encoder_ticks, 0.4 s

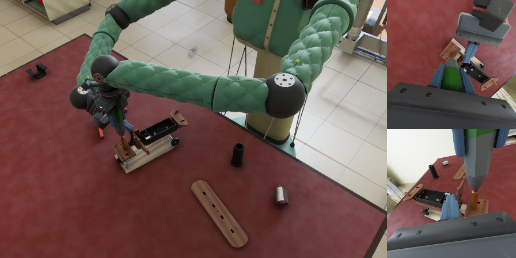R joints 51 45 -62 88 -47 68 -85, 776 -139 137, -24 91 -33, 97 25 0, 0. L joints 87 14 -92 83 -93 87 -9, 826 -120 231, 0 0 -100, -98 -21 -1, 33. Torso joints 709. Camera 1254 583 1057, -51 -44 -74, -65 76 0
2625,2556,1345,3048,1510,2822,1080,0,3040,2206,1007,2996,988,3039,1951,33,709

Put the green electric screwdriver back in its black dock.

2629,2561,1346,3058,1509,2821,1090,0,3053,2218,1016,3016,1000,3051,1958,20,710
